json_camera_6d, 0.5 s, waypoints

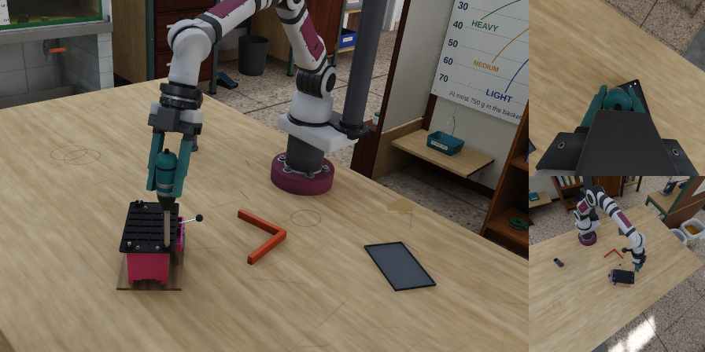R -169 18 888, -20 97 16, -94 -23 25, 37. Camera 699, 9 -87 -49
{"arm": {"position": [-0.169, 0.018, 0.888], "rotation": [-0.278, 0.102, -0.955, -0.940, -0.232, 0.249], "gripper": 0.037}}

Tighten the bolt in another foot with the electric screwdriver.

{"arm": {"position": [-0.172, 0.015, 0.886], "rotation": [-0.274, 0.102, -0.956, -0.940, -0.241, 0.244], "gripper": 0.027}}
